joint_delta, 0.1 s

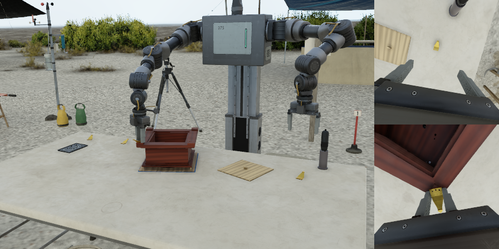R joints 72 15 -102 34 -66 3 136, 639 -293 162, 1 -1 -100, 42 91 -1, 28. L joints 91 56 -121 100 -60 -5 -61, 460 440 238, 0 0 -100, 23 97 0, 110. Torso joints 932. Base. Camera 2134 657 698, -88 -41 -26, -42 91 -2

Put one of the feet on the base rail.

R498501501502505498500515 L500499500498500501499500 B500500500
